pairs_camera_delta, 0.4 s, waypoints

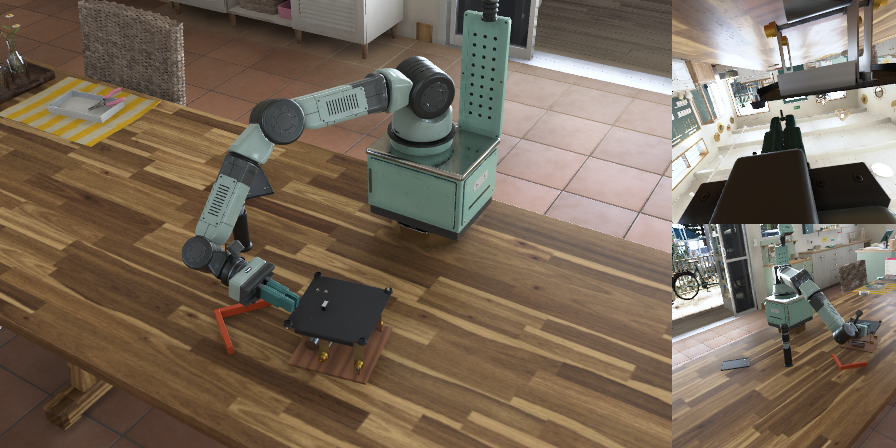R -92 158 1708, 84 41 -34, 53 -51 68, 6. Camera 1263, -4 -81 -58

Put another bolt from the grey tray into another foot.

position x=-11 y=+15 z=-11 rotation rx=-0.1 ry=+0.1 rz=+0.0 grip=-6
